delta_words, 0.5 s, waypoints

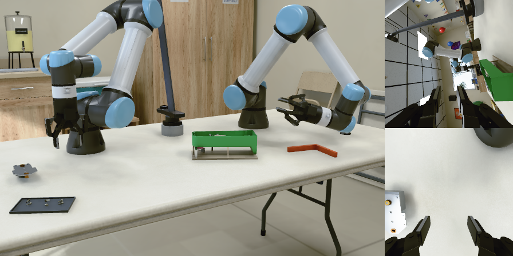R -413 352 1396, 1 100 0, 85 -1 52, 68. L 358 282 1690, -95 -29 -8, -25 92 -31, 30. Camera 452, 0 21 98, 100 0 0

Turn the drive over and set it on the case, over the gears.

R left 139 down 16 near 54 cw 3 tipleft 1 L right 0 tipaway 0
